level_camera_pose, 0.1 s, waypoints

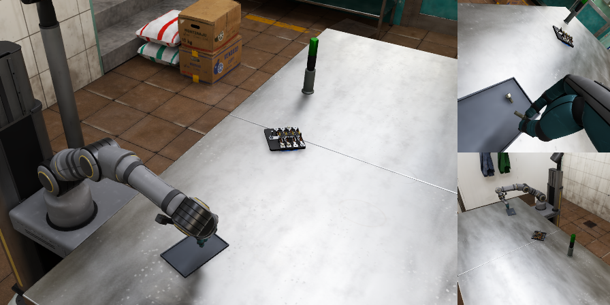R -51 887 801, -12 99 3, 46 3 89, 0, tips 13 31 105, 13 50 105, 6 37 61. Base. Camera 949, 1 61 79, 100 -1 0
R487722450488599503546503589000t500500500i500500500m500500500 B500500500

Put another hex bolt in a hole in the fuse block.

R487720450488599503546503589000t500501500i500499500
